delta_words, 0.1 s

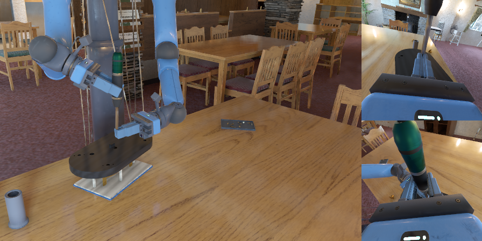R -172 281 901, 88 47 1, 1 0 -100, 30. L -172 421 907, -75 6 -65, -65 -1 76, 2. Base. Camera 573, 1 38 92, 100 -3 0

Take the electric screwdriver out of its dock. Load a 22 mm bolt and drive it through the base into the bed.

R right 0 tipaway 0 close 30 L right 0 close 2 B500500500
